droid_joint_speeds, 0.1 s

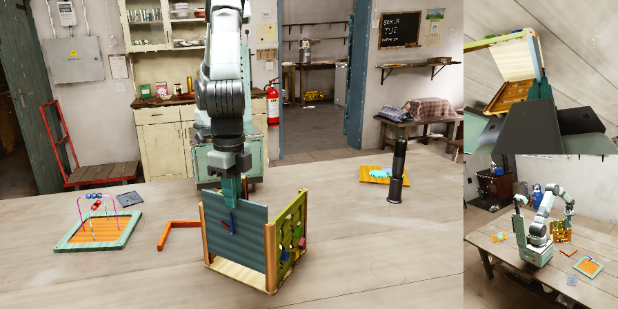R joints -7 40 -14 96 13 46 -58, 513 -55 215, -1 0 -100, 72 -70 -1, 6. Camera 1130 -139 536, -94 14 -33, 16 98 -6

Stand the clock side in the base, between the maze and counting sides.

[0.01, 0.18, 0.00, 0.05, 0.10, -0.23, -0.09, 1.00]
